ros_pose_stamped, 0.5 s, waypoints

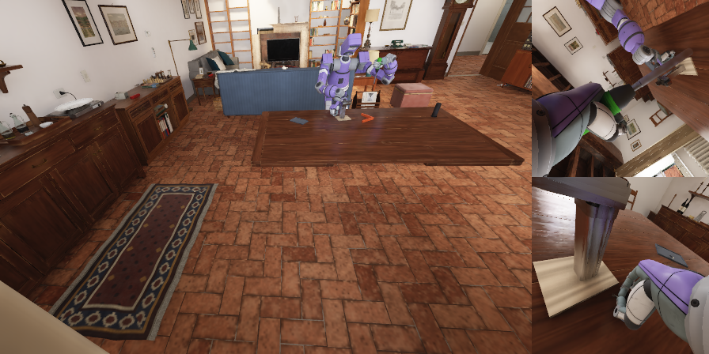R 702 -159 755, 14 12 -98, 70 -71 1, 0, tips 18 40 106, 20 53 107, 6 44 65, -10 43 58. L 604 175 1147, 96 -25 -9, 25 96 8, 0, tips 14 -39 123, 18 -47 124, 7 -40 76, -10 -39 73. Base. Camera 2775 -625 1571, -80 -9 -59, -7 100 -5
right_pose: {position: {x: 0.7023, y: -0.1588, z: 0.7547}, orientation: {x: -0.921, y: -0.377, z: -0.089, w: 0.031}}
right_gripper: {position: 0.0000}
right_thumb: {thumb_x: 0.0181, thumb_y: 0.0404, thumb_z: 0.1055}
right_index: {index_x: 0.0195, index_y: 0.0531, index_z: 0.1073}
right_middle: {middle_x: 0.0062, middle_y: 0.0445, middle_z: 0.0647}
right_ring: {ring_x: -0.0099, ring_y: 0.0426, ring_z: 0.0575}
left_pose: {position: {x: 0.6035, y: 0.1745, z: 1.1472}, orientation: {x: 0.121, y: 0.729, z: -0.058, w: 0.671}}
left_gripper: {position: 0.0000}
left_thumb: {thumb_x: 0.0140, thumb_y: -0.0390, thumb_z: 0.1230}
left_index: {index_x: 0.0175, index_y: -0.0469, index_z: 0.1242}
left_middle: {middle_x: 0.0067, middle_y: -0.0401, middle_z: 0.0758}
left_ring: {ring_x: -0.0096, ring_y: -0.0388, ring_z: 0.0731}
base: {forward: 0.0000, left: 0.0000, turn_left: 0.000}

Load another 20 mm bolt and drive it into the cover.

right_pose: {position: {x: 0.6967, y: -0.1873, z: 0.7606}, orientation: {x: -0.891, y: -0.445, z: -0.085, w: 0.037}}
right_thumb: {thumb_x: 0.0188, thumb_y: 0.0434, thumb_z: 0.1045}
right_index: {index_x: 0.0200, index_y: 0.0501, index_z: 0.1054}
right_middle: {middle_x: 0.0062, middle_y: 0.0445, middle_z: 0.0648}
right_ring: {ring_x: -0.0099, ring_y: 0.0418, ring_z: 0.0573}
left_pose: {position: {x: 0.6035, y: 0.1744, z: 1.1475}, orientation: {x: 0.121, y: 0.732, z: -0.058, w: 0.668}}
left_thumb: {thumb_x: 0.0221, thumb_y: -0.0652, thumb_z: 0.1118}
left_index: {index_x: 0.0226, index_y: -0.0221, index_z: 0.1103}
left_middle: {middle_x: 0.0069, middle_y: -0.0409, middle_z: 0.0709}
left_ring: {ring_x: -0.0097, ring_y: -0.0405, ring_z: 0.0660}
